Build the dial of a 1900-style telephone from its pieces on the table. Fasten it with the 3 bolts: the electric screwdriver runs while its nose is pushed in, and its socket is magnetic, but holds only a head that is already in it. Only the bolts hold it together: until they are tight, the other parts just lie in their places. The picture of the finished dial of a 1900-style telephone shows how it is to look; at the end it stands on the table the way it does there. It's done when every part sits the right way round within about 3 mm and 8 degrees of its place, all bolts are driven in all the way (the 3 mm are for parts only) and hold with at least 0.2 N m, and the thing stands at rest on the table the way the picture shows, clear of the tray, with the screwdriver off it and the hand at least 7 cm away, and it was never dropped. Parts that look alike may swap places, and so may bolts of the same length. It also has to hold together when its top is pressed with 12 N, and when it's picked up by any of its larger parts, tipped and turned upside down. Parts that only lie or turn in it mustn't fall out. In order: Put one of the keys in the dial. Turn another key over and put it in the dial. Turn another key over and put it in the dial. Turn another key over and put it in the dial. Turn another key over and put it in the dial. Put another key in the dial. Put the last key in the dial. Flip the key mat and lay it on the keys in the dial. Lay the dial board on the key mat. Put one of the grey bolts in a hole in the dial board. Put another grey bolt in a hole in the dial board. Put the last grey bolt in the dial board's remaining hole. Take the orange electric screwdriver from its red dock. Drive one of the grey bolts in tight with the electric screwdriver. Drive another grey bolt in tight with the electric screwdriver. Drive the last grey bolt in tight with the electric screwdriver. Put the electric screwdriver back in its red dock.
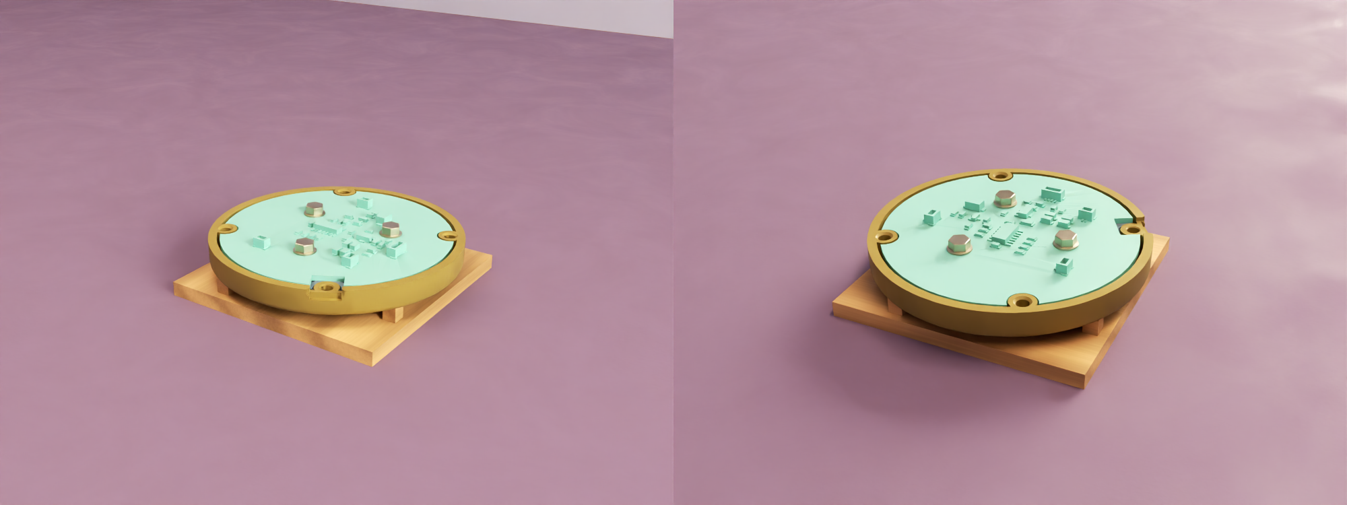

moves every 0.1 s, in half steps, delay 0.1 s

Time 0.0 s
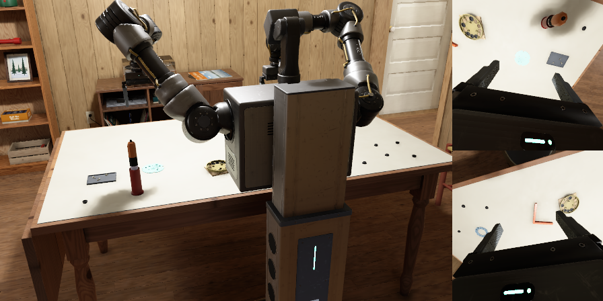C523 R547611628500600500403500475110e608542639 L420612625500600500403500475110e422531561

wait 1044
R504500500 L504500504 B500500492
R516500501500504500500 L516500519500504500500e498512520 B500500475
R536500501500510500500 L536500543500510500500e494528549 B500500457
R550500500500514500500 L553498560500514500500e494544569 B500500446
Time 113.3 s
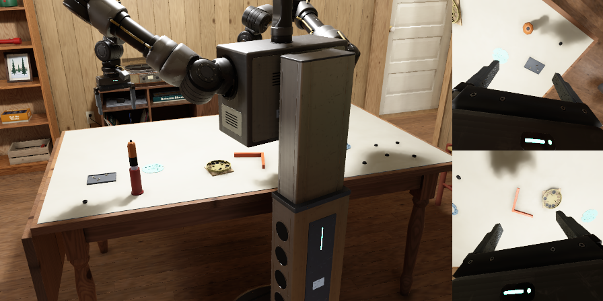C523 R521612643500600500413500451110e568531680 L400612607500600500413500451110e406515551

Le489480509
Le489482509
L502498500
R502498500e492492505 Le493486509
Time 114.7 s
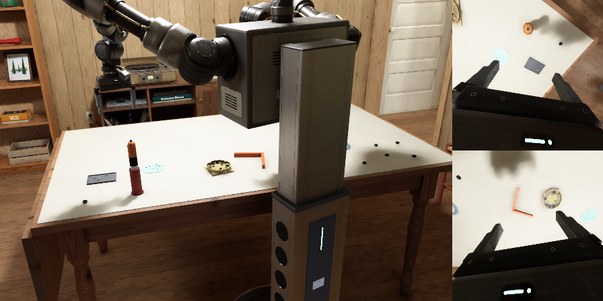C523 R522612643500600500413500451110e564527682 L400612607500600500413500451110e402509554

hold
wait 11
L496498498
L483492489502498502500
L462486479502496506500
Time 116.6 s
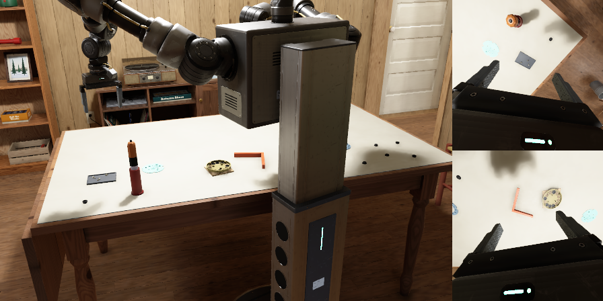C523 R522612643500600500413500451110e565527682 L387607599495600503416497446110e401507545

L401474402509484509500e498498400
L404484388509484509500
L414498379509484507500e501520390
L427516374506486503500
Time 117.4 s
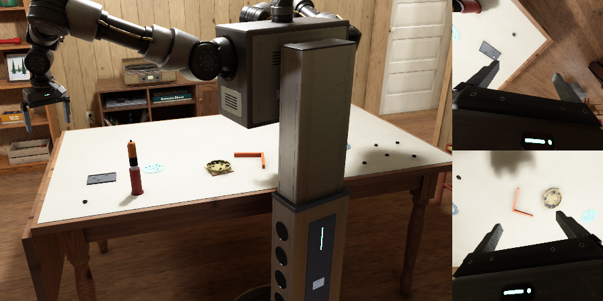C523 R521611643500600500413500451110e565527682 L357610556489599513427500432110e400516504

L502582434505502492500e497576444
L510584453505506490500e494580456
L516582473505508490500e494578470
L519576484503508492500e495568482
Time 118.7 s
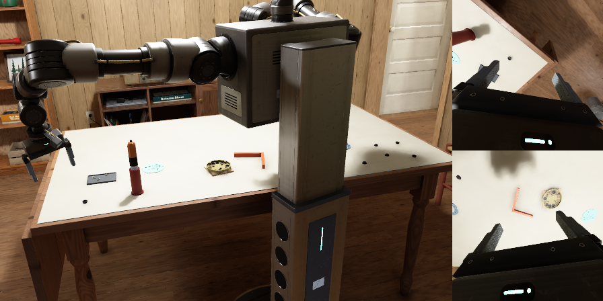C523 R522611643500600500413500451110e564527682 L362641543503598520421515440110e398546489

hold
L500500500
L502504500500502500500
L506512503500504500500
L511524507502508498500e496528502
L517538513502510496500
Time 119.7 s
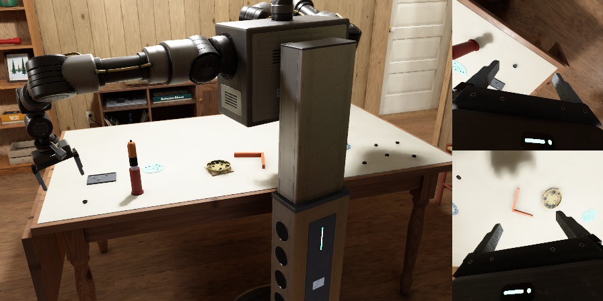C523 R521611643500600500413500451110e564527683 L367653548510597521415519451110e396555492

L537562563504536496500e484560549
L538558573502540498500
L537552585502546500500e477544580
L534542590500550502500e477532590
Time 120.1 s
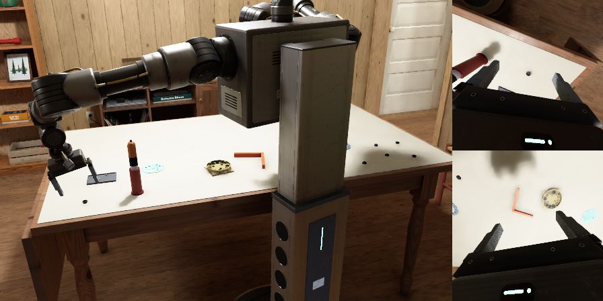C523 R521611643500600500413500451110e564527682 L374665561517597519406522473110e394568501

L521526587499550506500e480518592
L515514587499552510500e484510598
L505502582497550514500e488498597
L494492577495548516500e490484593
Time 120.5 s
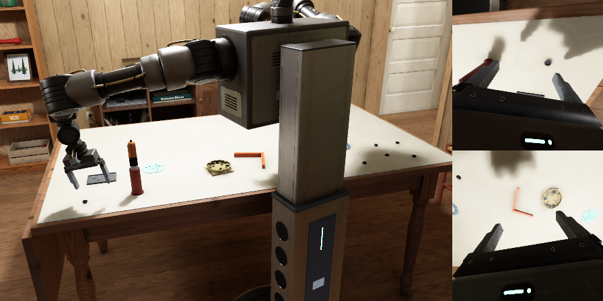C523 R521611643500600500413500451110e565527682 L379670578518598512402518508110e389572519

L486484569494546519500e491478589
L477474560494542519500e495472579
L476468550495536516500
L475470540495530516500e501468556
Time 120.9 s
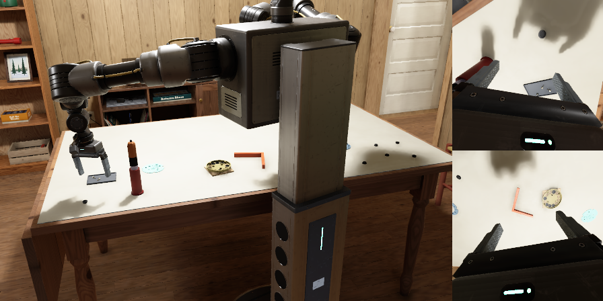C523 R521612643500600500413500451110e565527682 L375666591509600504407507537110e388568537

L479472532495522514500
L482478524497516510500
L489488513497508506500
hold
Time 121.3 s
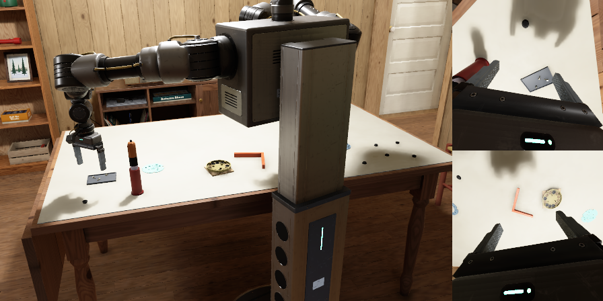C523 R522612643500600500413500451110e564527683 L371661597501600500413501550110e388563546

hold
hold
hold
hold
L500500500500502500500
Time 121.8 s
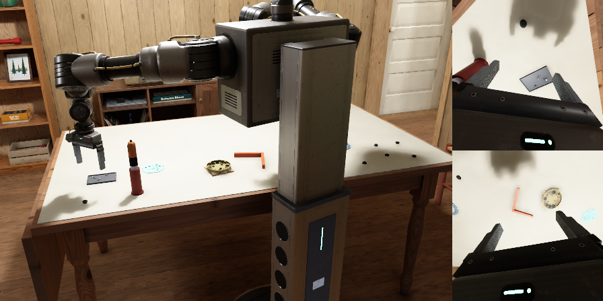C523 R522611643500600500413500451110e564527683 L371661597500600500414500550110e388563547

hold
hold
L502506498500500500460
L504520498500500500460
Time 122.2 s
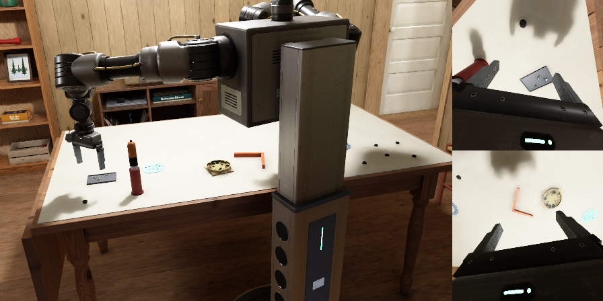C523 R521611643500600500413500451110e564527683 L371661597500600500414500551110e388563547

L505538494500500500460
L505554492500500500460
L505560490500500500460
L507556491502500500460
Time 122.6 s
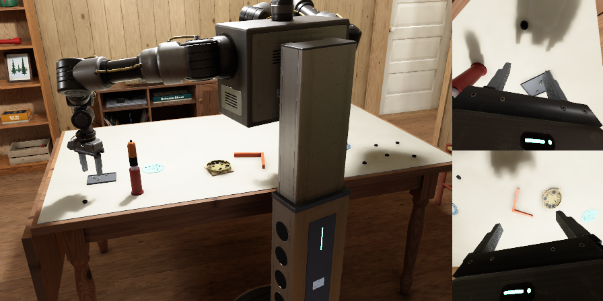C523 R522611643500600500413500451110e564527683 L372670596500600500414500551060e389567547

L505544492502500500473
L505532494
L504520496
L502510498
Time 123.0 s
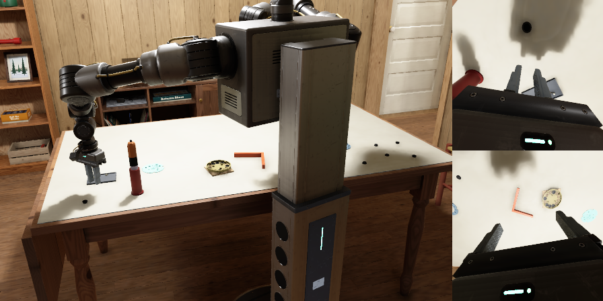C523 R521611643500600500413500451110e564527683 L373678594501600500414500551025e390572548

hold
L500500500
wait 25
L500502494498492500500
L497504486494482500500
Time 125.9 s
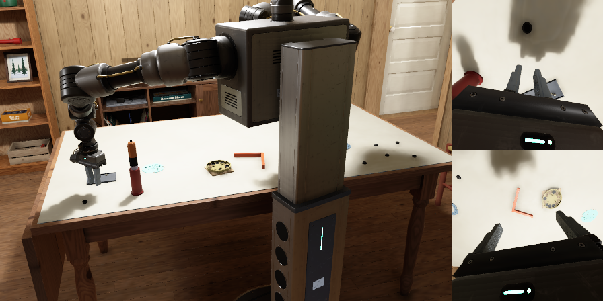C523 R521611643500600500413500451110e564527683 L373679594500600500414500551025e390573548

L494508474490470499500
L491510465486460497500
L490512455482448500500
L490514451480442502500
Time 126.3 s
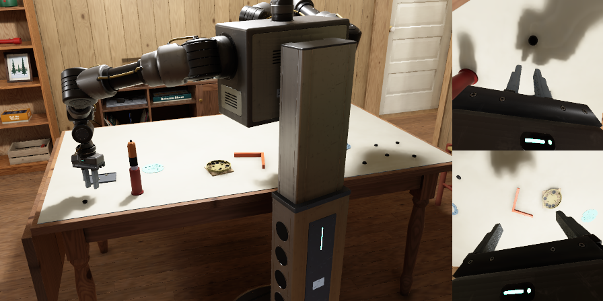C523 R522611643500600500413500451110e564527683 L371680589502600493405504530025e391575549

L488514451480442502500
L488512455480448504500
L493508462482456503500
L493506468486464505500
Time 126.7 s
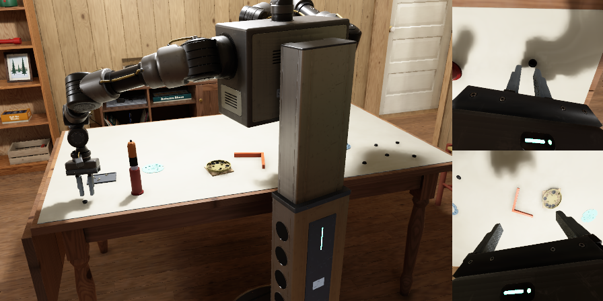C523 R521611643500600500413500451110e564527683 L369683579505598481400504492025e392579552

L496506476490472505500e505504512
L497504482492480503500
L497502490
L500502494498496500500
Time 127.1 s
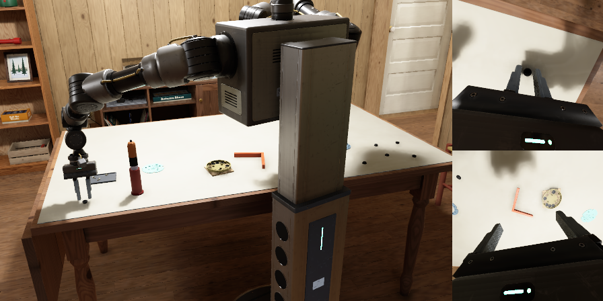C523 R521611643500600500413500451110e564527683 L368684575507597476404500473025e393580554

hold
hold
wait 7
L500502500
L500508500
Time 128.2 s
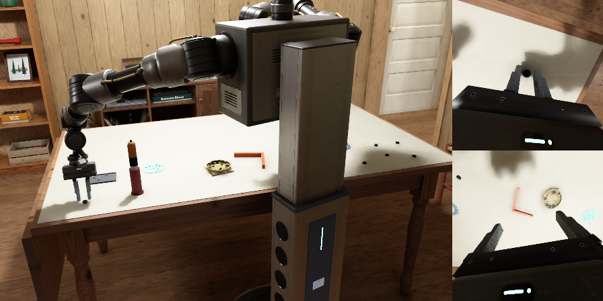C523 R521611643500600500413500451110e564527683 L368684575507597475404500473025e393580554

L500514500
L500514500
L500510498
L500504498
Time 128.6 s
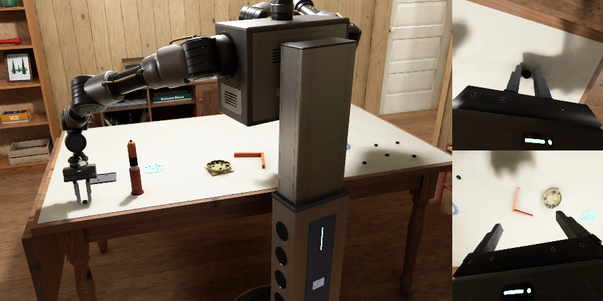C523 R521611643500600500413500451110e564527683 L368687575507597475404500473025e394582556

hold
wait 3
L500500500498500500493
hold
hold
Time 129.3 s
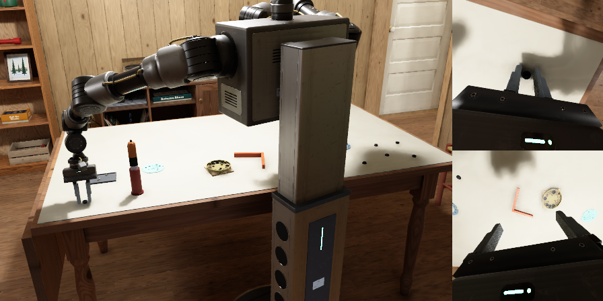C523 R521611643500600500413500451110e564527683 L368687575507597475404500473025e395583556

L502498500500500500493
hold
L500500500500500500493
L500500500500500500504
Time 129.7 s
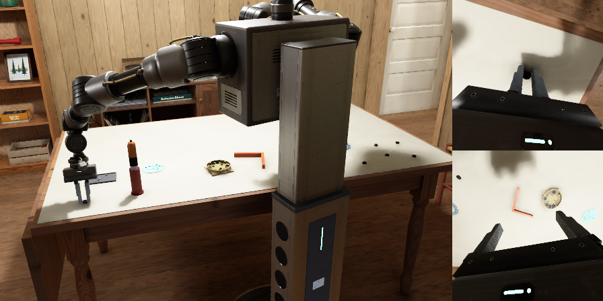C523 R521611643500600500413500451110e564527683 L368687575507596475404500473017e395583556

hold
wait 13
R502500502500504500500 L500494500
R504502506500512500500e508486497 L500480500
R509504509500524500500e514472495 L502464504502502500500
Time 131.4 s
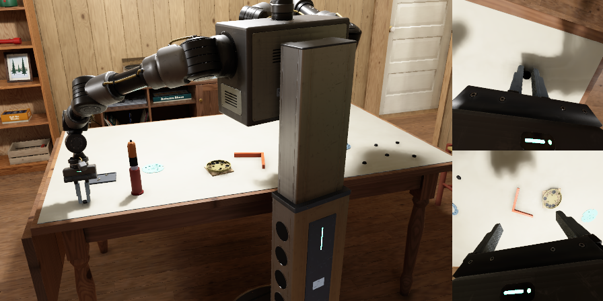C523 R522611643500600500413500452110e564527683 L368687575507596475404500473017e395582556

R513506515500538500500e519462492 L507446517502508500500
R518508521500550500500e525460492 L515442539504514498500
R522512528500562500500e530472498 L526454570506524498500e497460530
R523512534500570500500 L536472593506534496500
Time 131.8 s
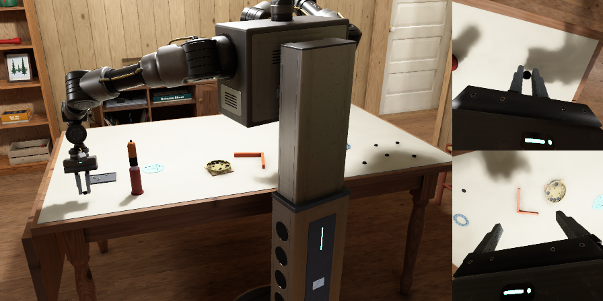C523 R524613646500600501404501474110e567521681 L369678578506597476403501478017e392576553

R523514534498572502500 L541486607506538498500
R525516534498572502500 L543496607508538497500
R525514532500572500500e535512513 L543500607510538497500
R525512530500574500500 L543500607508540497500
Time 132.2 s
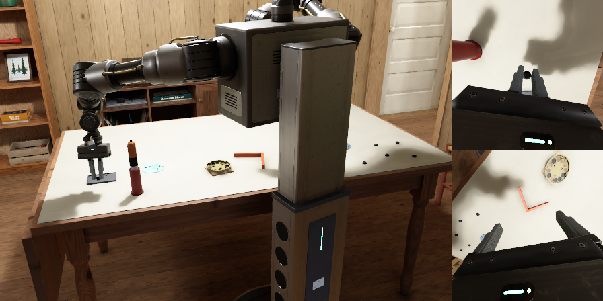C523 R528616652500600500403500522110e575522684 L377674598503598479400503502017e395573565

R525512530500572500500 L541500605508540497500
R525514532500572500500 L545500605508540499500
R525516534500574500500e531512509 L553500602508542499500
R525516532500572500500 L566500593506546501500
